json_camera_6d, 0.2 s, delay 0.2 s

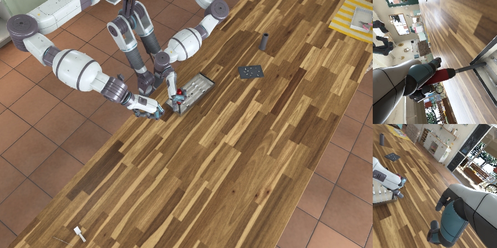R -170 -32 1399, 0 52 86, 100 7 -4, 17, tips 25 32 133, 26 85 135, 9 55 93. L 23 -128 1596, 88 44 21, 29 -82 50, 0, tips 83 -118 98, 32 -40 86, 7 -39 74. Base. Camera 1469, 0 -51 -86
{"right": {"position": [-0.170, -0.032, 1.399], "rotation": [0.083, -0.854, 0.514, 0.997, 0.069, -0.045], "gripper": 0.017, "thumb": [0.025, 0.032, 0.133], "index": [0.026, 0.085, 0.135], "middle": [0.009, 0.055, 0.093]}, "left": {"position": [0.023, -0.128, 1.596], "rotation": [-0.386, 0.374, 0.844, 0.291, -0.818, 0.496], "gripper": 0.000, "thumb": [0.083, -0.118, 0.098], "index": [0.032, -0.040, 0.086], "middle": [0.007, -0.039, 0.074]}, "base": [0.000, 0.000, 0.000]}

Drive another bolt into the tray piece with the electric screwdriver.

{"right": {"position": [-0.170, -0.031, 1.400], "rotation": [0.082, -0.854, 0.514, 0.997, 0.069, -0.045], "gripper": 0.017, "thumb": [0.025, 0.032, 0.133], "index": [0.026, 0.085, 0.135], "middle": [0.009, 0.054, 0.093]}, "left": {"position": [0.023, -0.126, 1.599], "rotation": [-0.377, 0.377, 0.846, 0.291, -0.819, 0.495], "gripper": 0.000, "thumb": [0.083, -0.117, 0.099], "index": [0.032, -0.042, 0.079], "middle": [0.007, -0.047, 0.070]}, "base": [0.000, 0.000, 0.000]}
